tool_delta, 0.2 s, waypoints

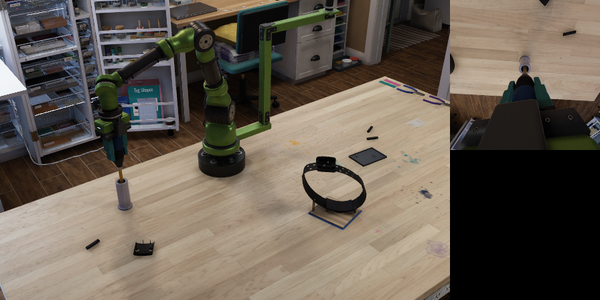R -348 796 1320, 0 100 0, -65 0 -76, 38. Camera 1757, -1 52 86, 100 3 0

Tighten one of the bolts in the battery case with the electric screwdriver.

R508493460500500500490
